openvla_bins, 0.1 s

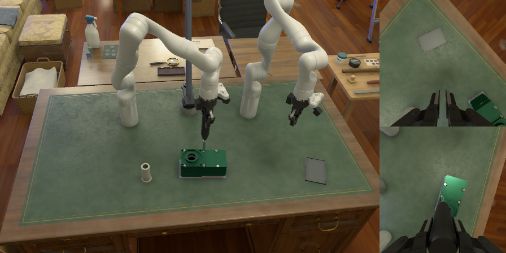R 72 -27 1519, -3 71 70, 29 68 -67, 36. L 455 -27 1533, -3 71 71, -61 55 -57, 10. Camera 1349, 2 -70 -71

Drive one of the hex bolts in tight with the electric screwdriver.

128 124 124 128 128 128 0 128 128 128 128 128 128 30
